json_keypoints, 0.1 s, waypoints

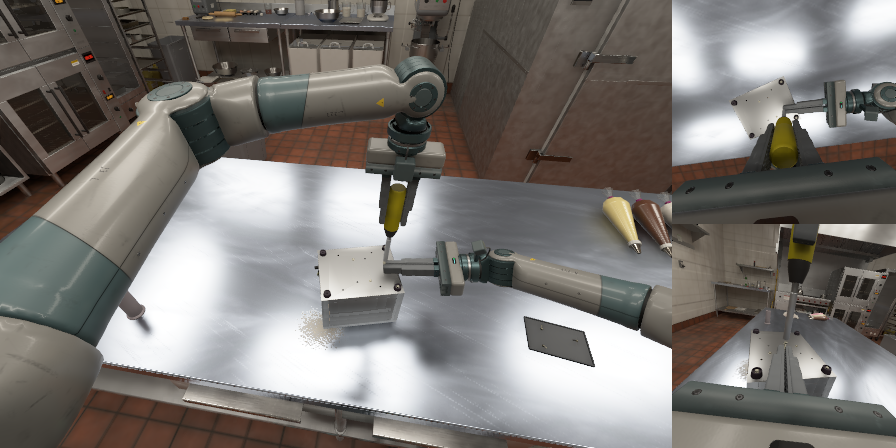R 597 -48 180, -1 98 -17, 100 1 0, 2. L 597 -37 345, 0 0 -100, 0 -100 0, 32. Camera 139 11 753, 71 11 -69, 15 -99 0
{"right": {"points": [598.0, -165.7, 200.8, 586.4, -47.6, 179.9, 608.1, -47.5, 179.9]}, "left": {"points": [596.9, -37.4, 464.8, 597.0, -63.7, 344.8, 596.9, -11.2, 344.8]}}

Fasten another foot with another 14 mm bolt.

{"right": {"points": [597.2, -165.9, 200.3, 587.1, -47.7, 179.6, 607.1, -47.7, 179.6]}, "left": {"points": [595.9, -37.6, 458.2, 596.5, -58.9, 338.2, 596.1, -16.4, 338.2]}}
